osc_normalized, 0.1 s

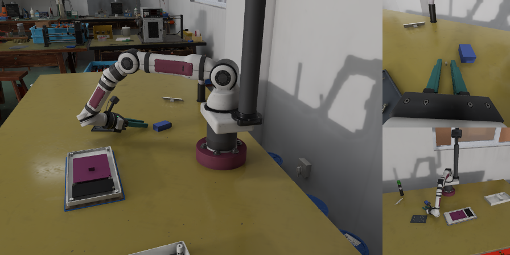R 236 -312 775, -83 -43 -36, -44 90 -6, 22. Camera 314 918 1303, -20 -89 -41, -97 22 0

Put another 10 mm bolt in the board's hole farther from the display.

[0.002, 0.001, 0.002, 0.024, -0.042, 0.007, 0.45]
